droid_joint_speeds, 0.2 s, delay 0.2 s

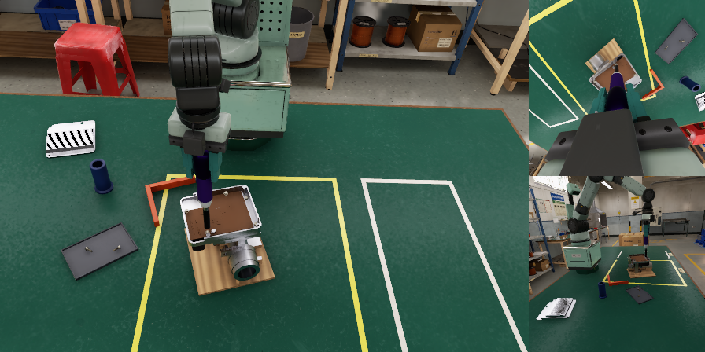R joints 21 32 24 94 -14 58 18, 501 -61 305, -1 0 -100, -18 -98 0, 35. Camera 1090 14 869, -72 4 -70, 1 100 5

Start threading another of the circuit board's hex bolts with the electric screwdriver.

[0.00, 0.00, 0.00, 0.00, 0.00, 0.00, 0.00, 0.72]
